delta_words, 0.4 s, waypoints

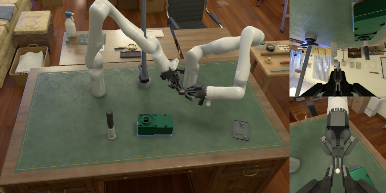R 222 1073 1150, 55 82 -17, -31 1 -95, 19. L 254 1109 1140, -91 29 30, -31 0 -95, 4. Camera 1349, 2 71 70, 100 -2 0

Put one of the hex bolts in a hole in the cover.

R right 0 tipaway 0 close 19 L close 3
